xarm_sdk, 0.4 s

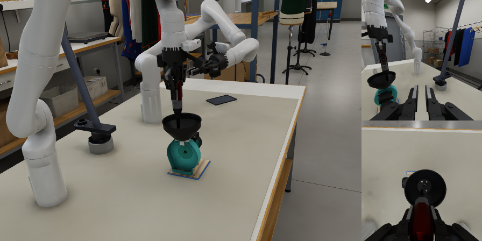R 389 -41 297, -1 0 -100, 3 -100 0, 30. L 334 241 290, -50 -86 -12, -86 51 0, 14. Camera 821 -890 605, -41 82 -39, 90 42 -6
right.set_servo_cartesian([389.3, -41.2, 297.1, -179.8, 0.5, 1.5])
right.set_gripper_position(298)
left.set_servo_cartesian([334.0, 241.2, 289.8, -178.6, -83.0, -121.8])
left.set_gripper_position(139)

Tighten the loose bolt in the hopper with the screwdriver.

right.set_servo_cartesian([390.2, -42.2, 305.5, -179.6, 0.2, 1.5])
right.set_gripper_position(1)
left.set_servo_cartesian([334.0, 241.2, 289.8, -178.5, -83.2, -121.9])
